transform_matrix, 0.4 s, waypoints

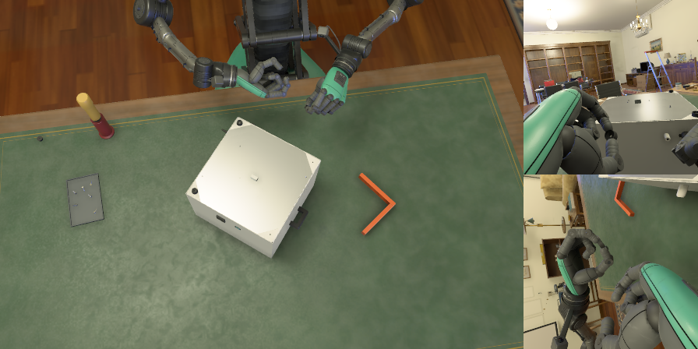R 443 -37 246, -30 92 25, 64 39 -66, 12, tips 18 28 106, 17 66 107, 7 43 74, -10 41 66, -21 39 60. L 552 0 214, 36 -68 -63, -79 14 -60, 3, tips 17 -33 106, 18 -59 108, 7 -44 69, -10 -41 61, -21 -40 55. Base. Camera 1128 -198 1296, -36 5 -93, 14 99 0
right matrix: 0.704 0.642 -0.305 0.443 0.043 0.390 0.920 -0.037 0.709 -0.660 0.246 0.246; gripper: 0.012; thumb: 0.018 0.028 0.106; index: 0.017 0.066 0.107; middle: 0.007 0.043 0.074; ring: -0.010 0.041 0.066; little: -0.021 0.039 0.060
left matrix: -0.498 -0.788 0.362 0.552 -0.716 0.138 -0.685 0.000 0.490 -0.600 -0.633 0.214; gripper: 0.003; thumb: 0.017 -0.033 0.106; index: 0.018 -0.059 0.108; middle: 0.007 -0.044 0.069; ring: -0.010 -0.041 0.061; little: -0.021 -0.040 0.055
base: 0.000 0.000 0.000

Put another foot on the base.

right matrix: 0.704 0.642 -0.305 0.443 0.043 0.389 0.920 -0.038 0.709 -0.661 0.246 0.246
left matrix: -0.412 -0.886 0.212 0.639 -0.894 0.348 -0.284 0.008 0.178 -0.306 -0.935 0.221; gripper: 0.001; thumb: 0.018 -0.033 0.105; index: 0.019 -0.056 0.107; little: -0.021 -0.040 0.056
